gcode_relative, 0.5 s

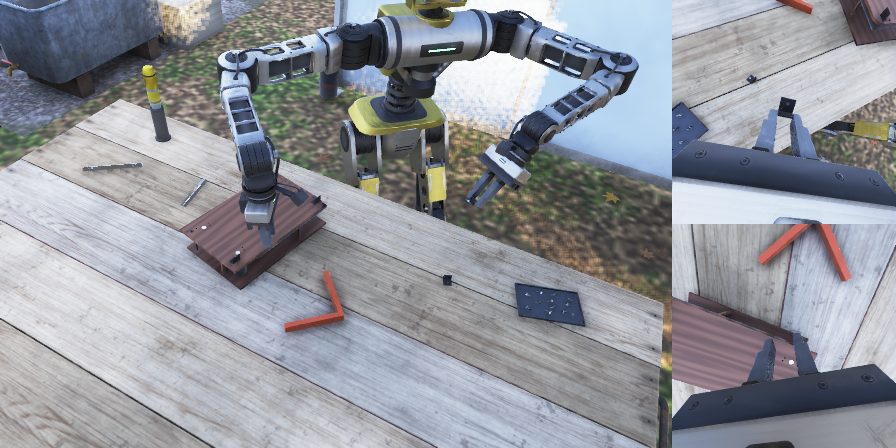R 406 -516 144, 1 8 -100, 92 -39 -2, 26. L 425 -13 154, 9 -58 -81, -99 -12 -3, 20. Base. Camera 1151 -653 921, -67 26 -70, 31 95 6

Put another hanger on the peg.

T1 G91 G1 X5.1 Y68.4 Z19.2 A2.4 B-5.2 C33.5 S25.9
T2 G91 G1 X4.5 Y-3.6 Z37.1 A-19.4 B-5.8 C-1.3 S11.4
